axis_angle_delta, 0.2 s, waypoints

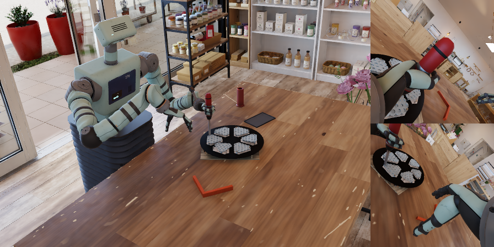R 541 -100 217, 1 0 -100, 82 57 1, 81, tips 13 -11 103, 18 87 105, 3 89 105. L 527 130 179, 42 -91 1, -90 -42 8, 0, tips 29 -53 87, 17 -30 58, 4 -30 57. Base. Camera 1442 -1170 1007, -55 68 -48, 80 60 -7

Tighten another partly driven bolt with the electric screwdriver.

right position: 0.1 0.0 0.0; thumb: 0.0 0.0 0.0; index: 0.0 0.1 -0.1; middle: 0.0 0.0 0.0
left position: 0.1 0.0 -0.2; rotation: -0.99 0.10 0.09 0.6; thumb: -0.1 -0.2 -0.1; index: 0.1 -0.8 -1.1; middle: 0.0 -0.8 -0.9
base: 0.0 0.0 0.0
